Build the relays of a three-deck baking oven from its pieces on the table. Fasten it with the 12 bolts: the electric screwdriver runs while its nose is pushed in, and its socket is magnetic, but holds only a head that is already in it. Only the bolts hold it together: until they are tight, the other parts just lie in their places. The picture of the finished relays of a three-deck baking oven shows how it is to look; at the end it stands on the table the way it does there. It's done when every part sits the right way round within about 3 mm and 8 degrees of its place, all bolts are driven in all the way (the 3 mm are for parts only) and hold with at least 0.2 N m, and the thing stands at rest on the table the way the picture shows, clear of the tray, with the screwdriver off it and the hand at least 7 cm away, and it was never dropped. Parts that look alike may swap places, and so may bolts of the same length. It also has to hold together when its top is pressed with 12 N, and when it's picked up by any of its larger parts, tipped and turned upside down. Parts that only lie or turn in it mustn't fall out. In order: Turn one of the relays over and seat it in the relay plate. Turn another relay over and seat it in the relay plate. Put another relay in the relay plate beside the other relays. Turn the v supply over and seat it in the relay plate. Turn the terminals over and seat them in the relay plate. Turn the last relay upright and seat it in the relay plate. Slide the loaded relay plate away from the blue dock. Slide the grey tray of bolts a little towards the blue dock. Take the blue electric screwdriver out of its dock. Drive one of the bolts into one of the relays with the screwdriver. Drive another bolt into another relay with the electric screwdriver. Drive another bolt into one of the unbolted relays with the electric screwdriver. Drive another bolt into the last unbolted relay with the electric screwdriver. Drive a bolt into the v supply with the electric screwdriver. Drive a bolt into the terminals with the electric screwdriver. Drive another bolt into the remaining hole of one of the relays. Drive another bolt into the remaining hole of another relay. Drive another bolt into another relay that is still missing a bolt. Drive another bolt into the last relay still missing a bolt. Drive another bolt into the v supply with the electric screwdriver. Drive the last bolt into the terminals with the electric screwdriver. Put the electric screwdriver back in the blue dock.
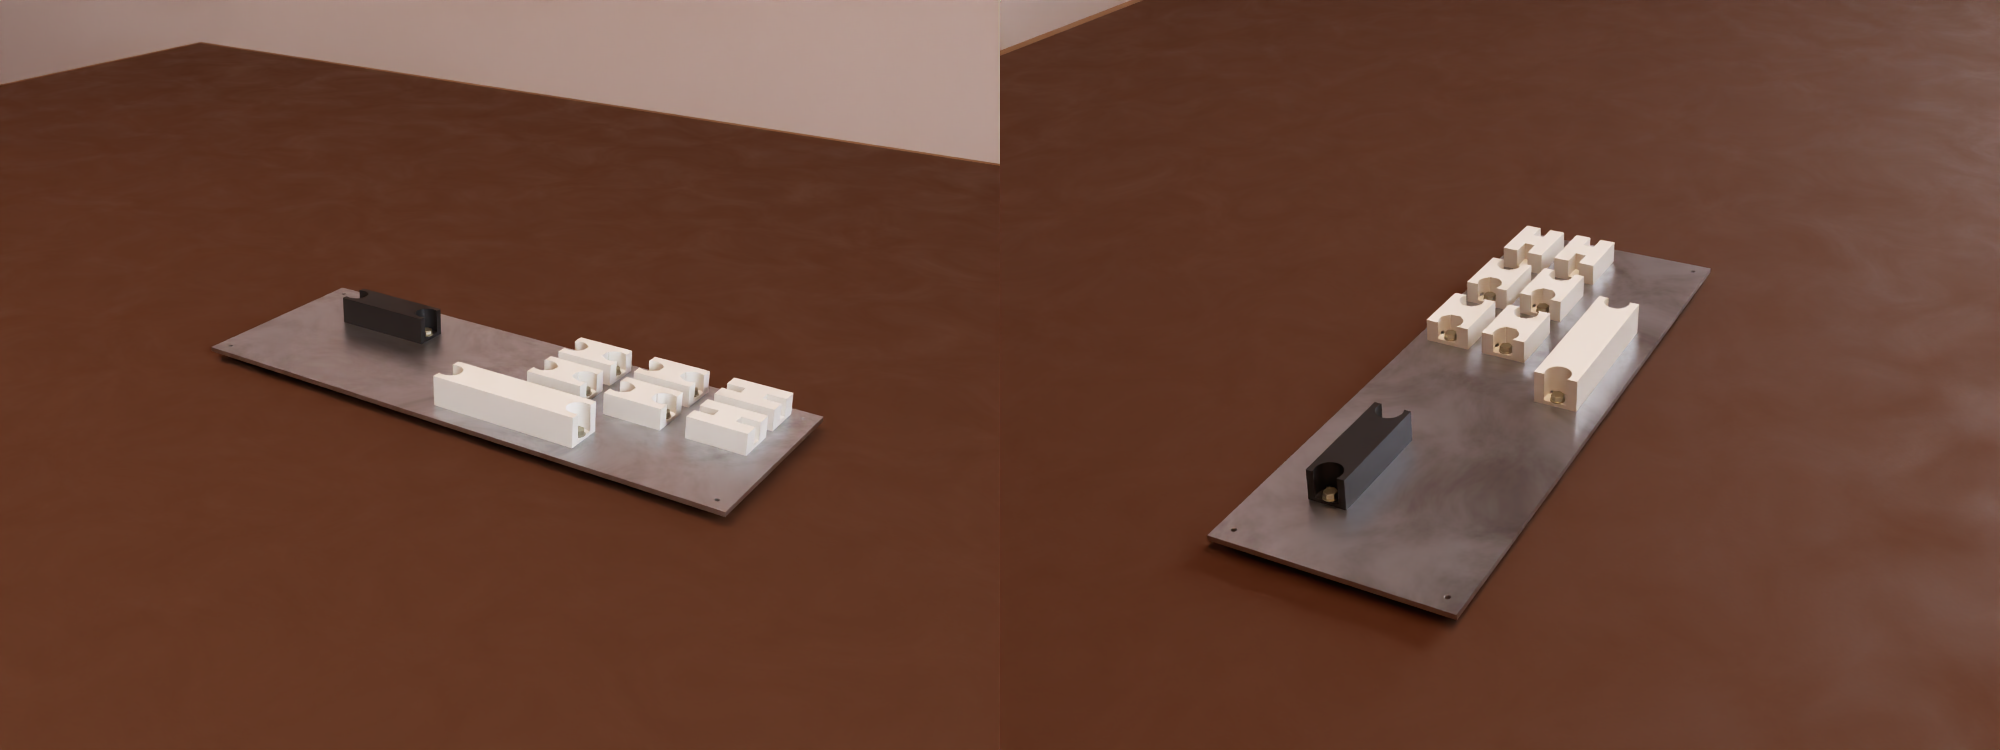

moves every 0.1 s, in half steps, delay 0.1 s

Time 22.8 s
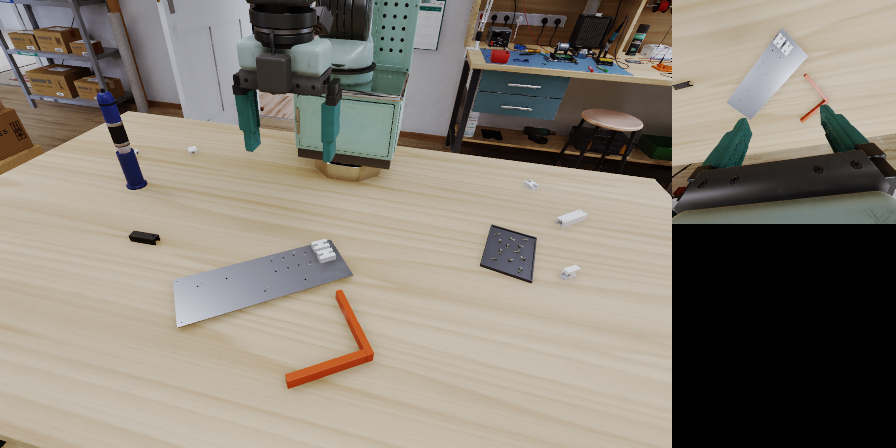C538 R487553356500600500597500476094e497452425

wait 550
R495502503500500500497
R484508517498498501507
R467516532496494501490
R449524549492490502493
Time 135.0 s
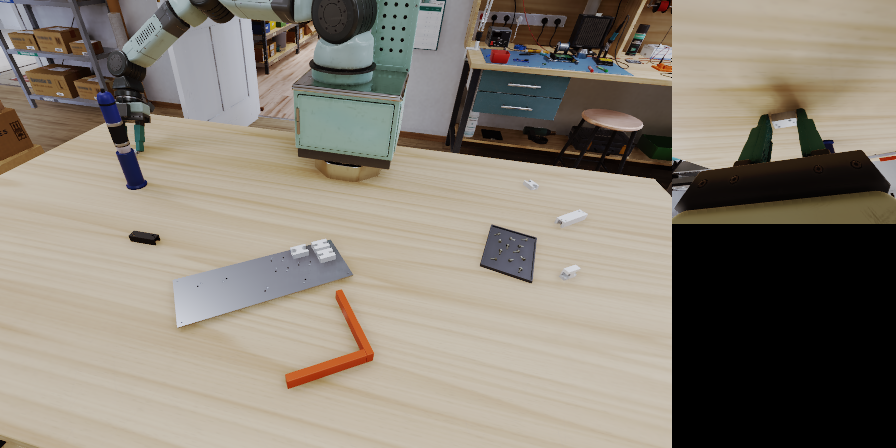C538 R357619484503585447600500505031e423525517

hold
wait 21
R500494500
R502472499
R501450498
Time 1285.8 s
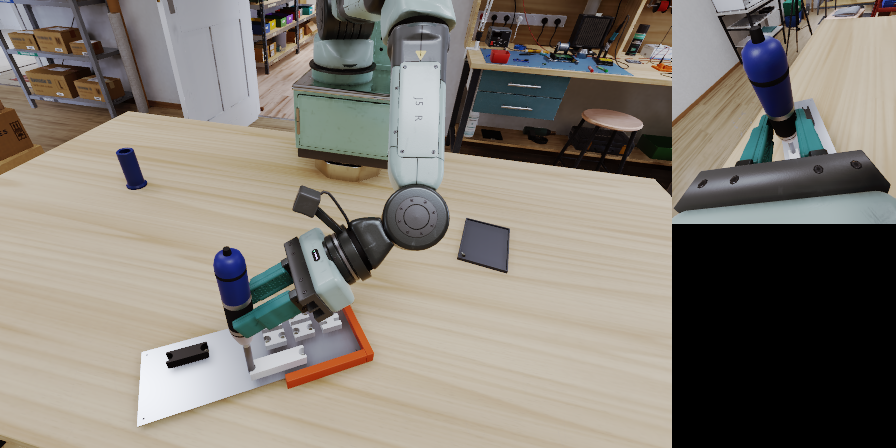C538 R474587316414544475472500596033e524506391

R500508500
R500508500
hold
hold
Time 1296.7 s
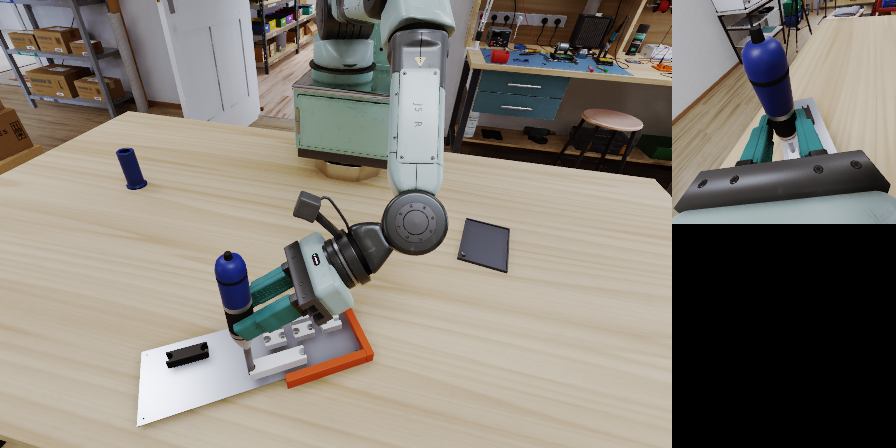C538 R474588316414544475472500596033e524507391

hold
hold
hold
hold
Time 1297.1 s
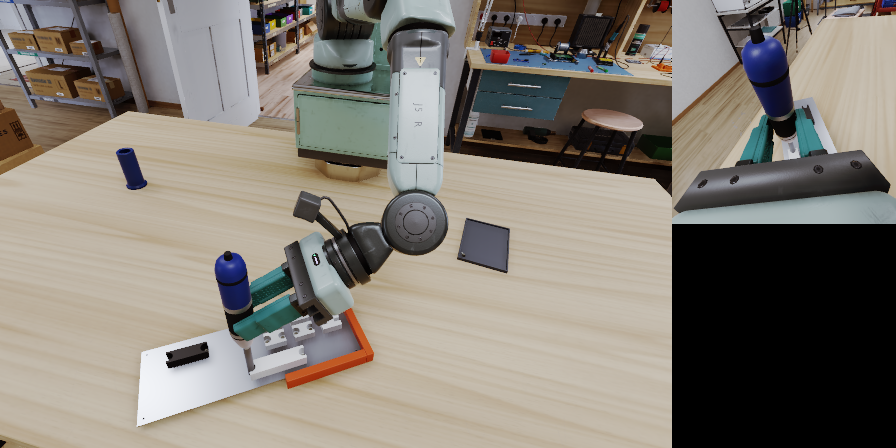C538 R474588316414544475472500596033e524507391

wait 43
R498504499499500496500
R496496499500500494500
R488494495503500489500
R477502492506500478500
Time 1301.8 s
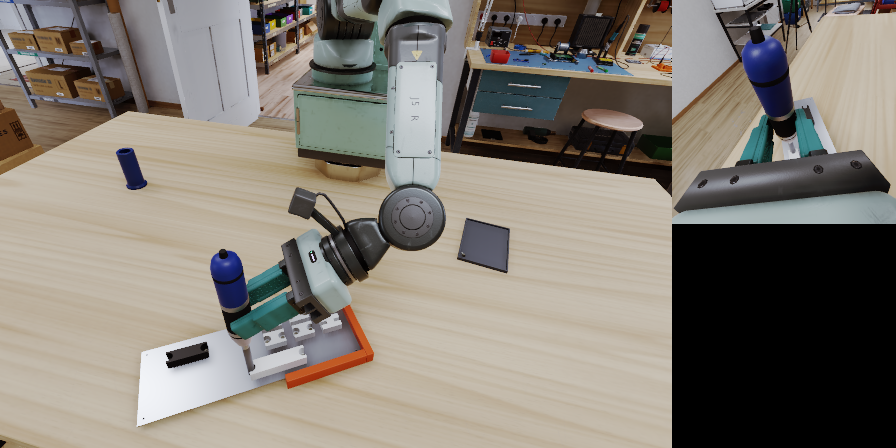C538 R473587316415547475472500596033e523506391

R468504488509500471500
R465506486510500468500
R465508486512500468500
R465512485512500466500
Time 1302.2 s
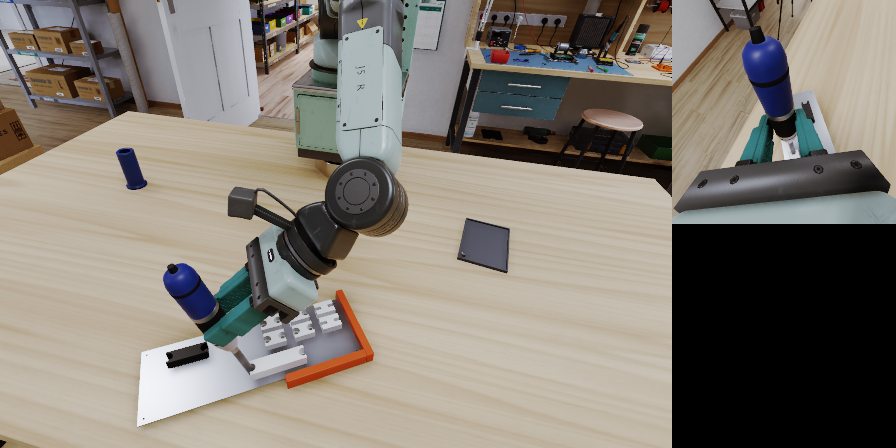C538 R466588313428567481472498596033e511501390

R467510486511500470500
R472506489506500478500
R475492490504500484500
R475472490
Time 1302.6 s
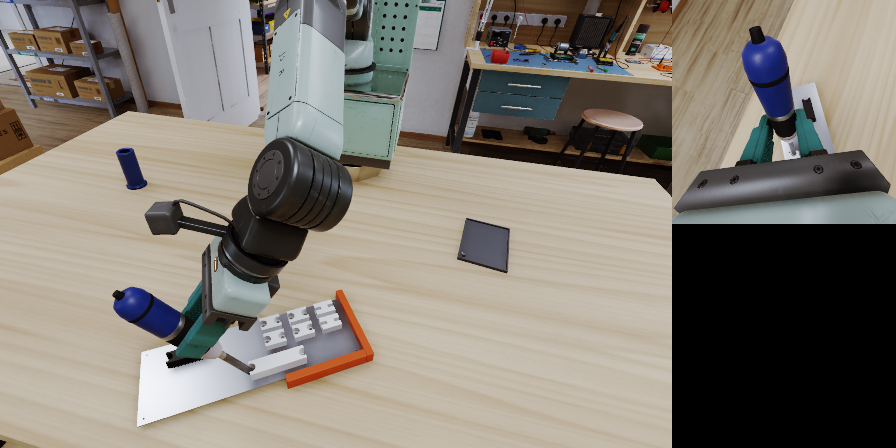C538 R460591310444582487472496596033e496504390

R484464502499506498500
R505472528499520502500
R526486549499532504500
R534492559500536506500
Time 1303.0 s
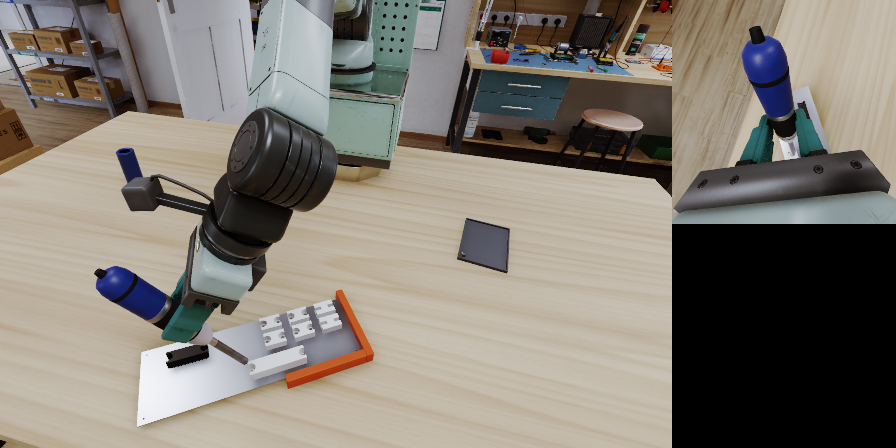C538 R459585314444583492481497598033e493501391

R537494561500536506500
R543494559500538506500
R545496558500538506500
R545494558500538508500
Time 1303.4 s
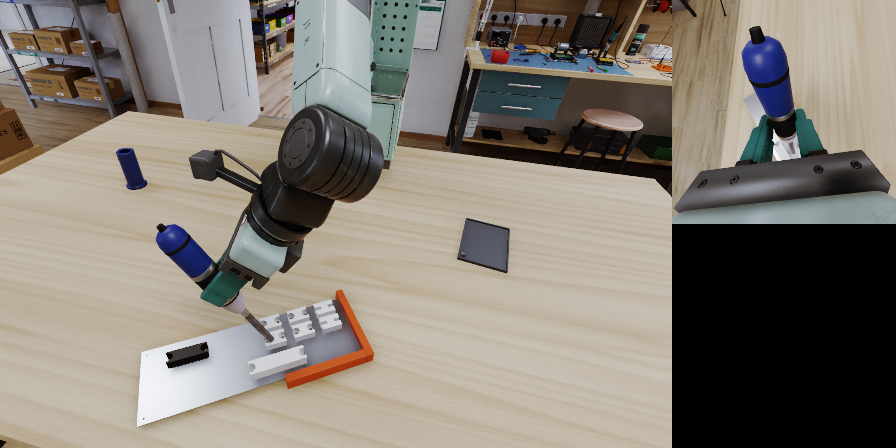C538 R467584326441580507509498600033e500496392

R545496560502538508500
R547496558503538505500
R548496555503538505500
R549496553502538506500
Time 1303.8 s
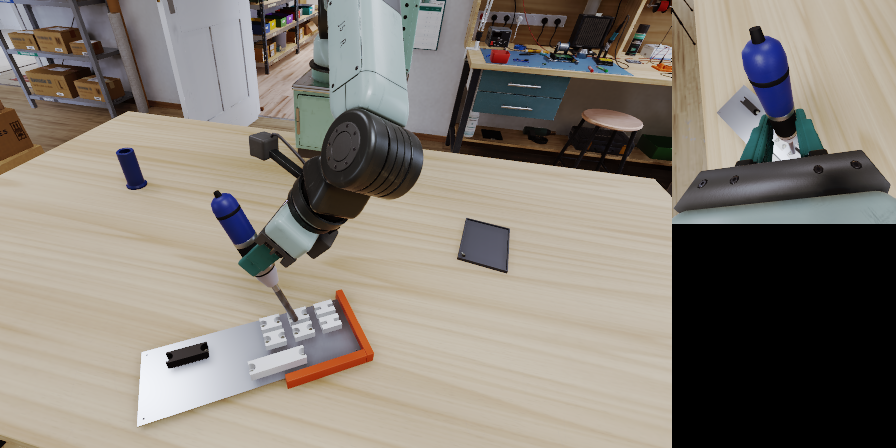C538 R477583339442578525536498593033e507494393

R549498553502538508500
R549498551504538507500
R548496547505536505500
R552496546505536505500
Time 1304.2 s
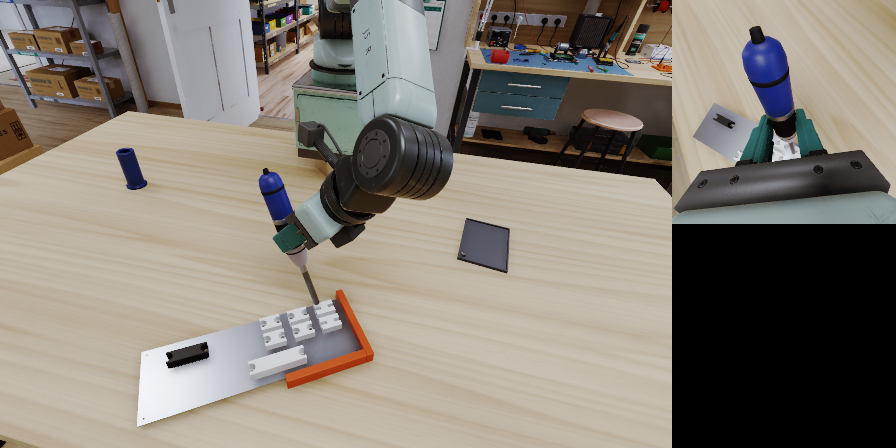C538 R488583350448574542561498579033e511493393

R553498544503536505500e503506497
R554498539505538505500
R551496536505538503500
R551498534505538503500
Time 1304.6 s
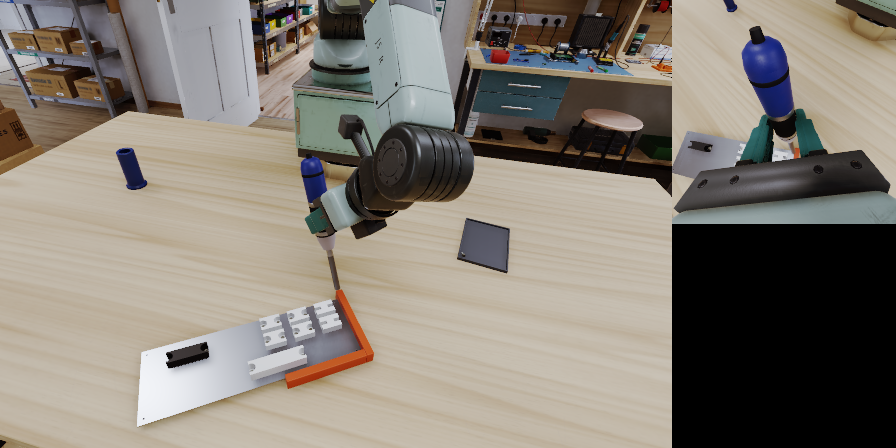C538 R499583360459571557581499559033e513494393

R550498532505536503500
R551498530507536502500
R553498529507538502500
R550498524507538502500
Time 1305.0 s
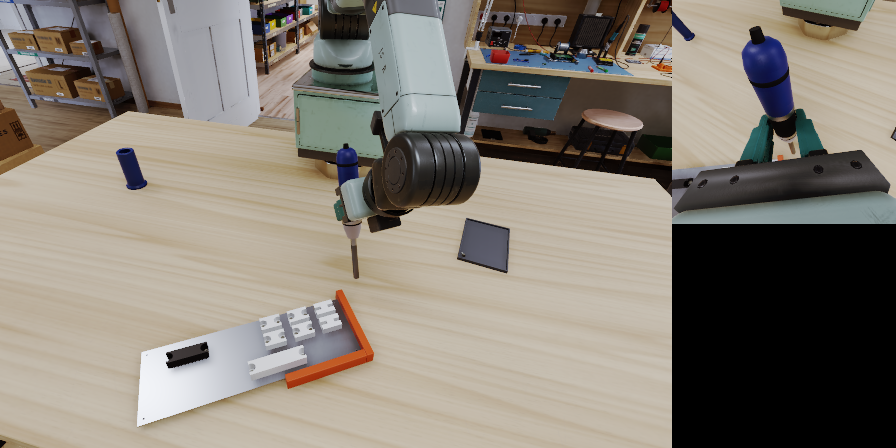C538 R511582367476568569594499535033e514496392

R549496522507536502500
R548498518506536500500
R548498516506538500500
R548498516506538500500
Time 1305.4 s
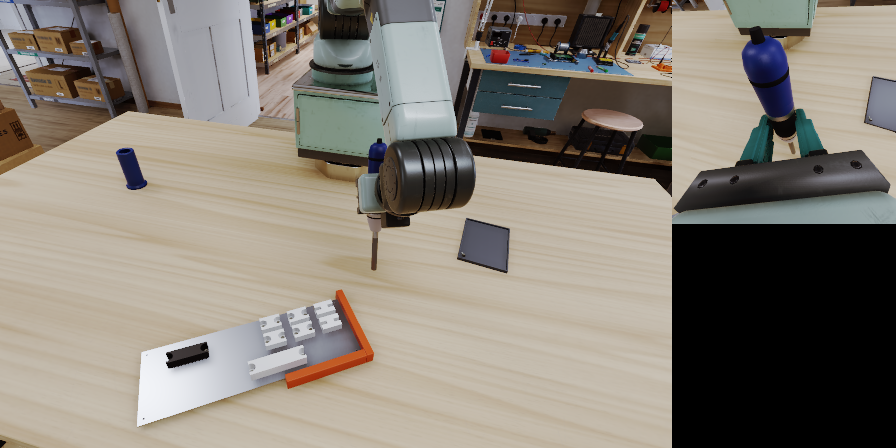C538 R521582371495565576600499507033e513496392

R547498514506536500500
R546496510506536498500
R546496508506536498500
R543498507506536498500
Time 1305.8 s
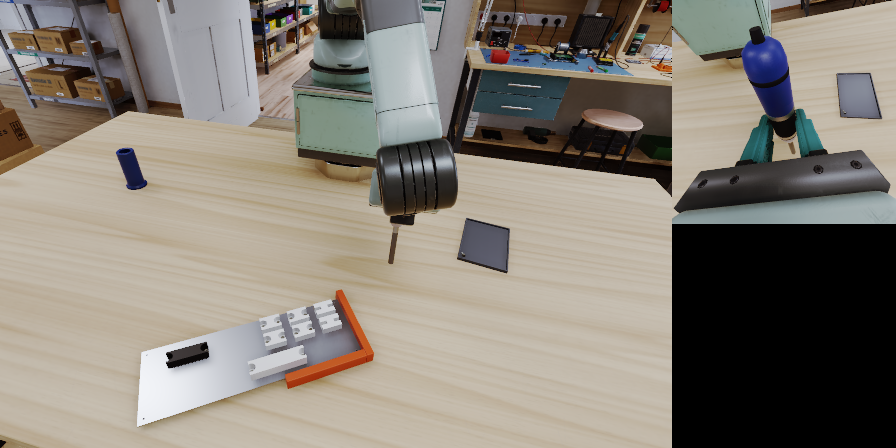C538 R532582374517562577598499479033e511496392

R543498507506538498500
R543498505506538498500
R544498503505538497500
R544496501505538497500
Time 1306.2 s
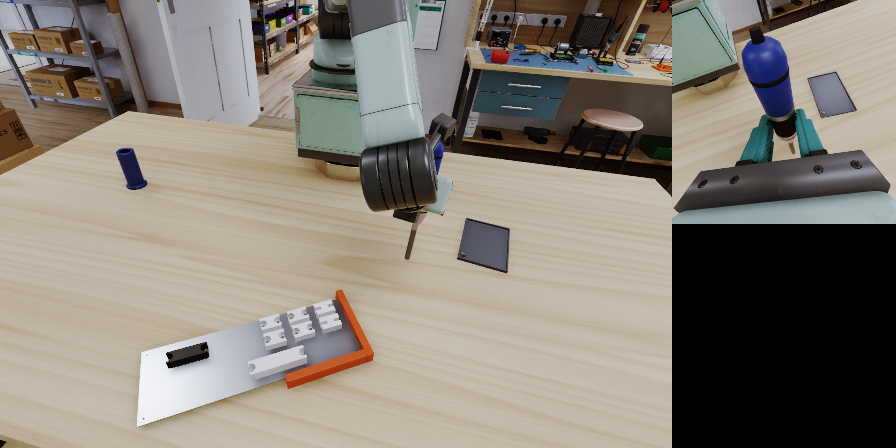C538 R541582376538558572588500453033e509493393

R542496501505536497500
R537498500505536495500
R537498500505536495500
R537498500503536495500
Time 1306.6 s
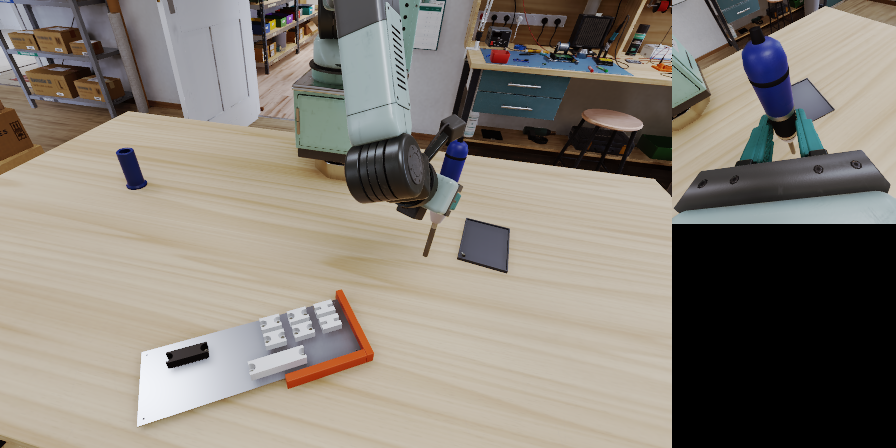C538 R550582376559554560572500430033e506490394

R535498501503536495500
R533498501503536495500
R534498503505536495500
R536498503505538495500
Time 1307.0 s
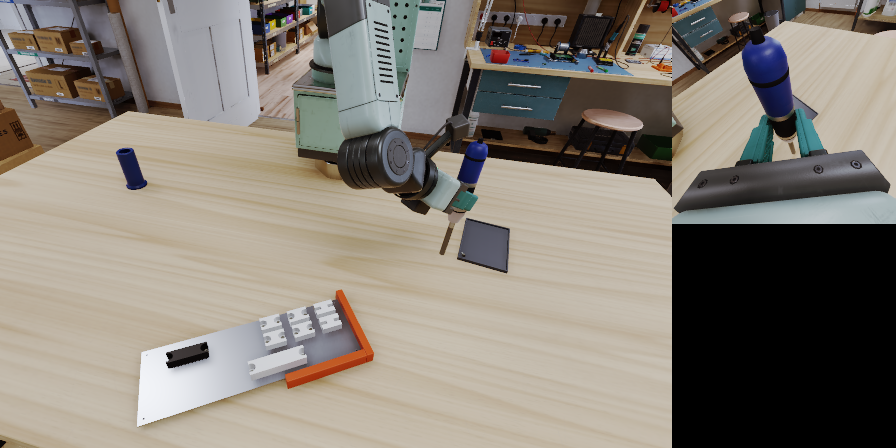C538 R558582376575551543550500413033e502486396

R534498503502536493500
R532498504500536494500
R528504505501532496500e485494506
R522514504501524496500
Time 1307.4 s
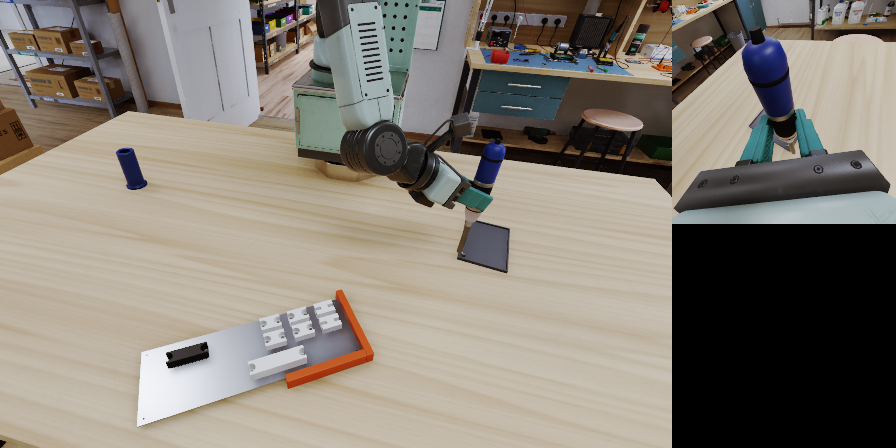C538 R566582377586547521524500403033e497483398

R516516504501516496500
R504508501
hold
hold
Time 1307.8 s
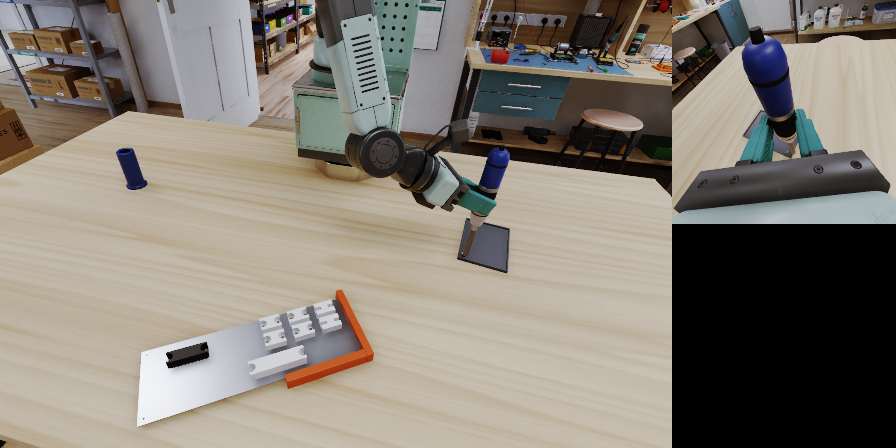C538 R569585377588545513514500401033e495484398

hold
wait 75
R499502504
R496508516
R493512520
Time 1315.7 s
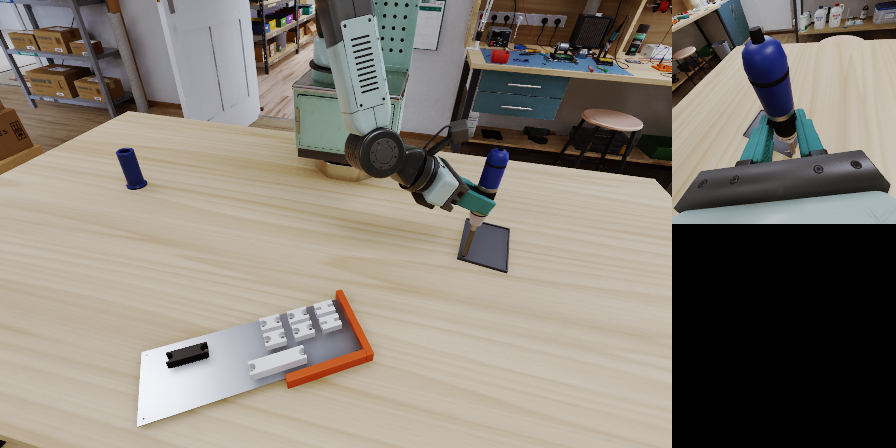C538 R568585378588545513514500401033e495484398

R493514514
R499512504
R504508499
R510502497
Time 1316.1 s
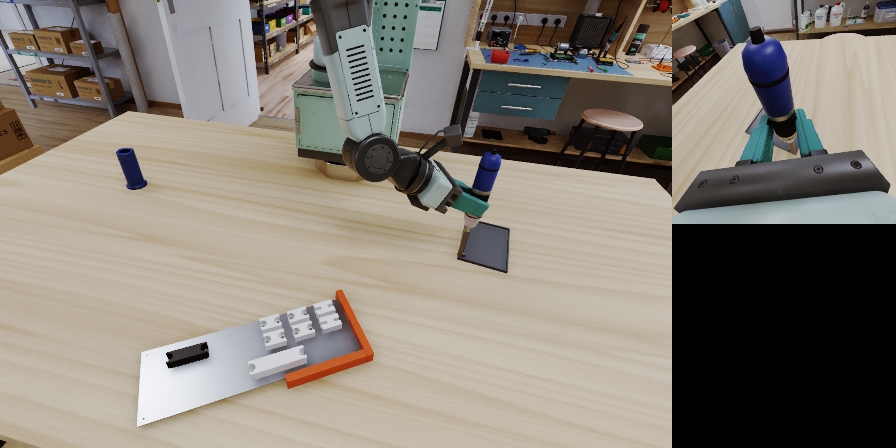C538 R568588381588545513514500401033e494486397

R510502497
R510502499
R511500501
R511500501
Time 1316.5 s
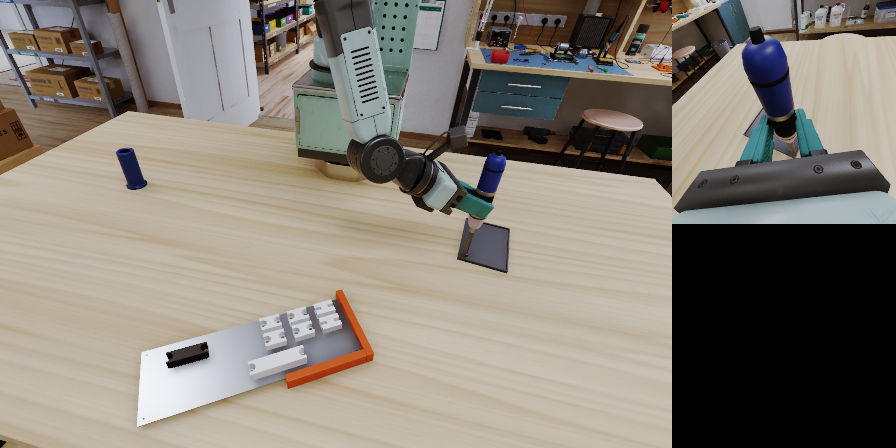C538 R570588380588545513514500401033e495487396

R511500503
R509498504
R510496506
R510496506
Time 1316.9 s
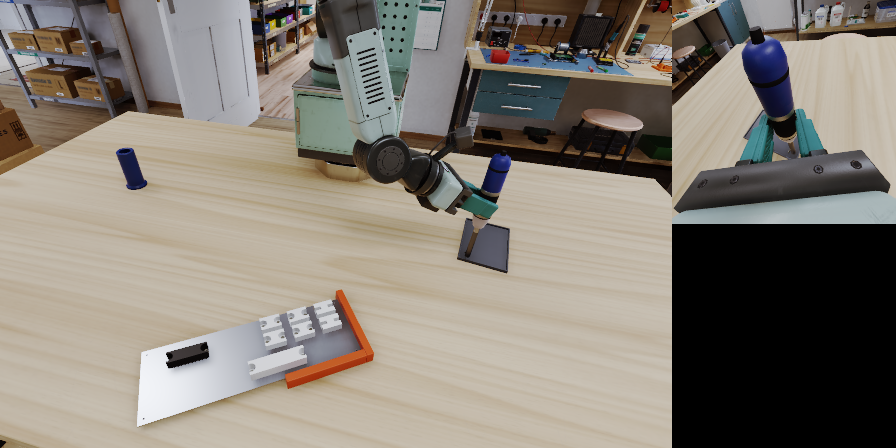C538 R572589381588545513514500401033e496487396

R508498506
R506500507
R505500509
R505498509
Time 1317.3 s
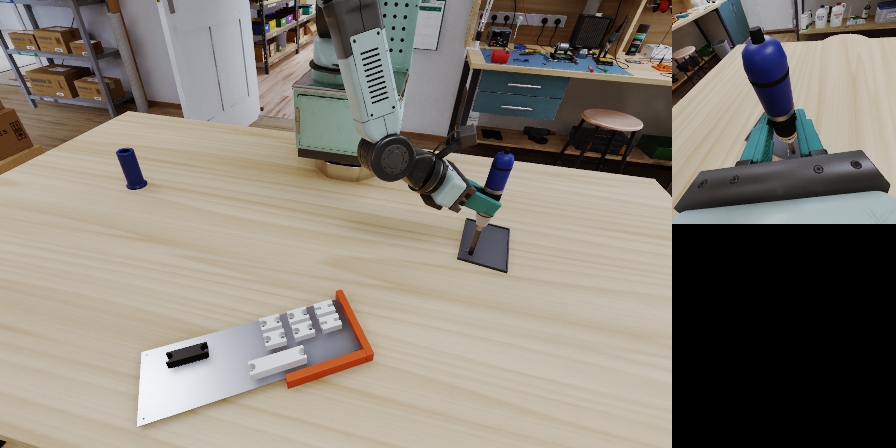C538 R574589382588545513514500401033e497487396

hold
hold
hold
hold
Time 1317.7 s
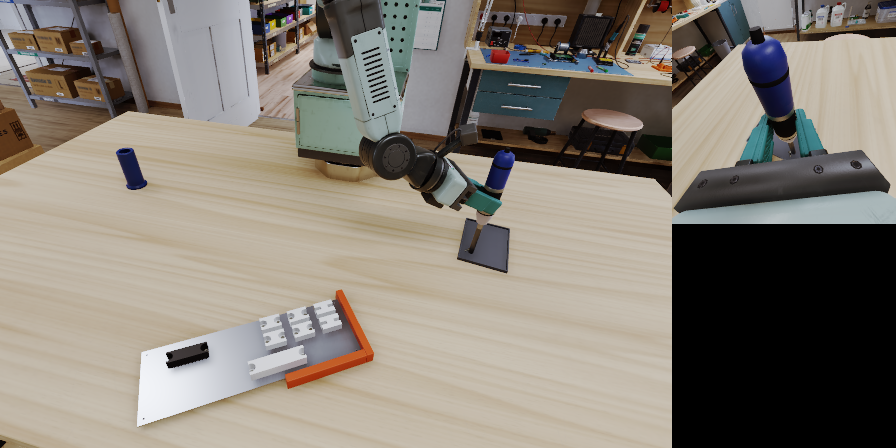C538 R574588383588545513514500401033e497487396

hold
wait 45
R500486500
R500468500
R514462496498502507500
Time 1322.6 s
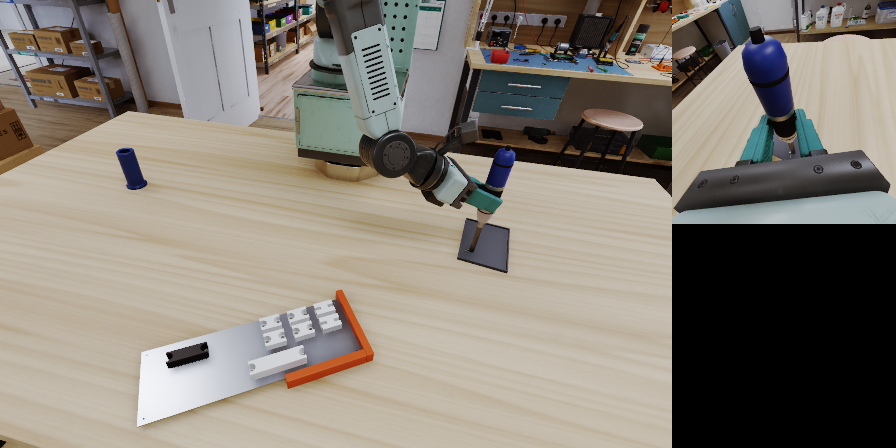C538 R574586383588545513514500401033e497486397

R533470491497502519500
R549484489497500528500
R554498486496500532500
R556506485495502535500
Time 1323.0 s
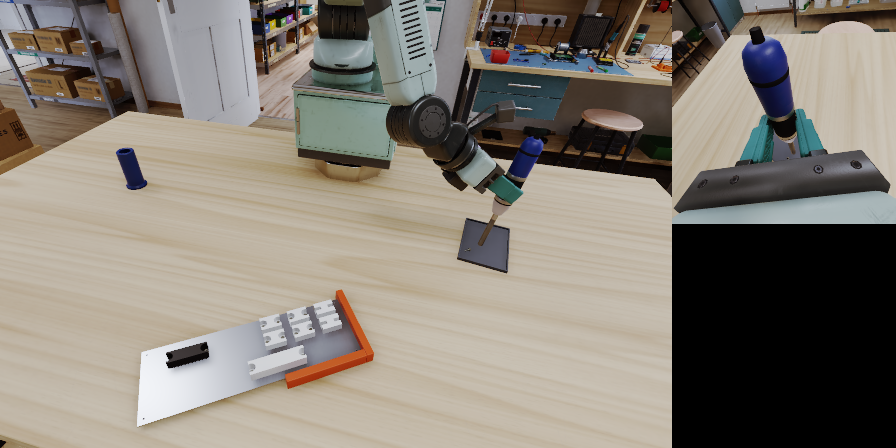C538 R582582382580559511514501401033e505476402

R556510485495502535500
R553512488495502535500
R549514491495502535500
R543518497497502534500
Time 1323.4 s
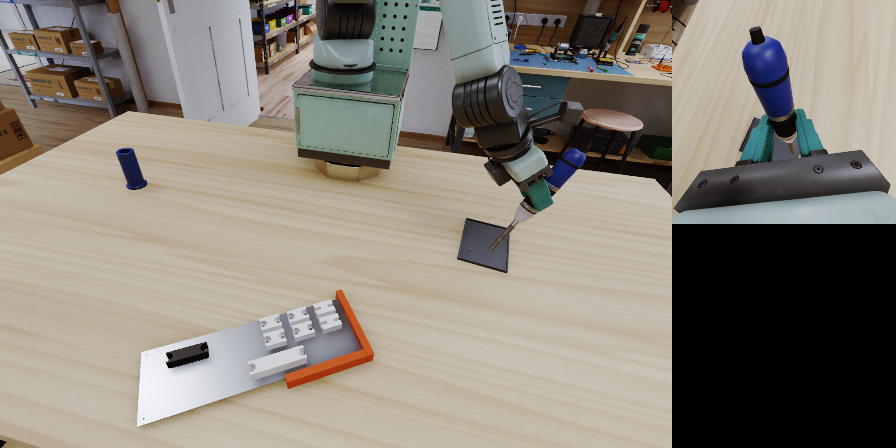C538 R594584379562578508512500401033e526471408

R540520502497502534500
R532522504495502535500
R530524511495500535500
R525526516495500535500
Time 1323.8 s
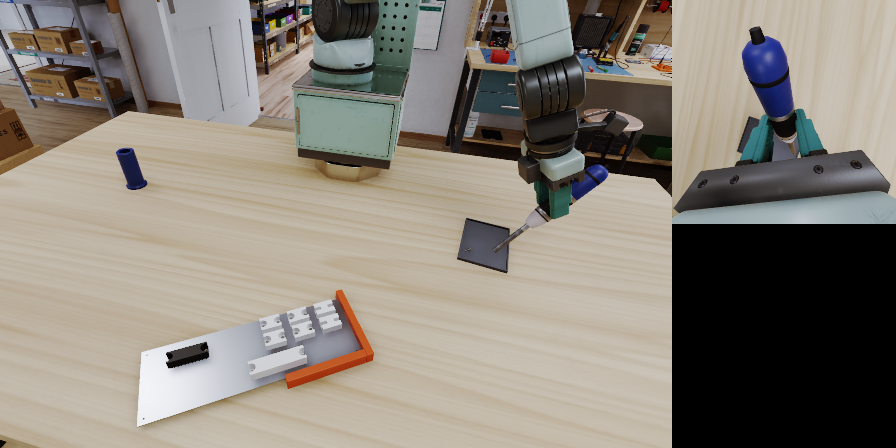C538 R602589380539592505511501401033e548471418

R518530520497502534500
R513530525497502534500
R507530527495502535500
R505532528495502536500
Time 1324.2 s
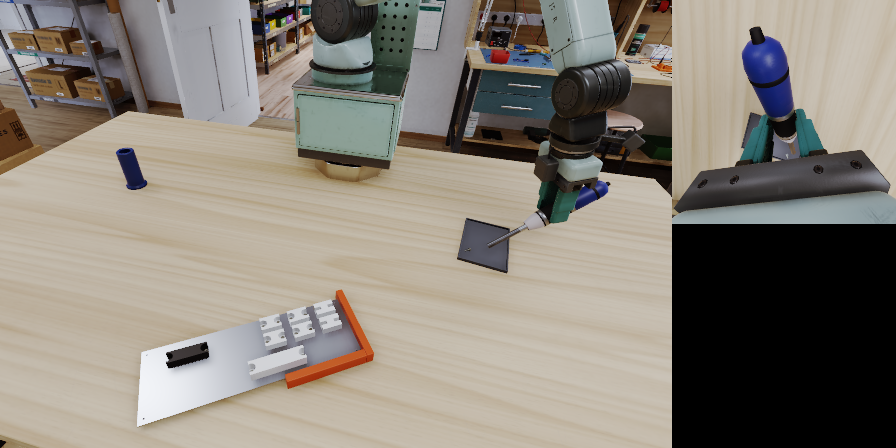C538 R606596385514599502510501401033e568478431

R503536528497502536500
R502538524498500530500
R500538516497500519500
R498528509499500511500
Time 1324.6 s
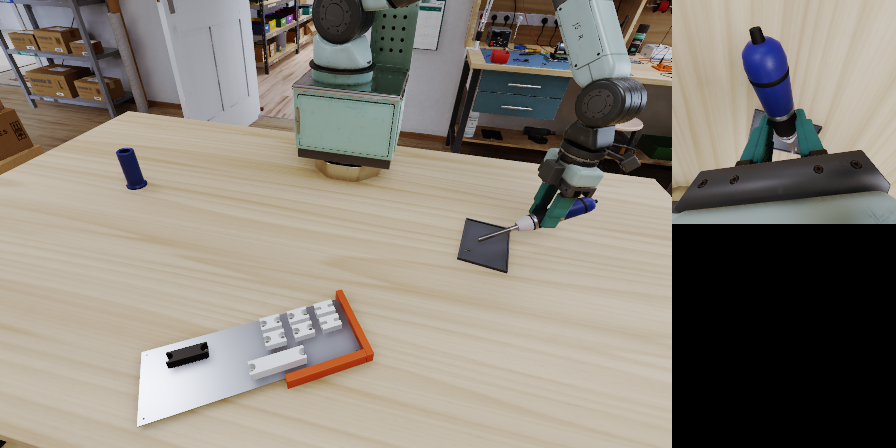C538 R607604390490600499509500400033e582489442

R499512502499500504500
hold
hold
hold
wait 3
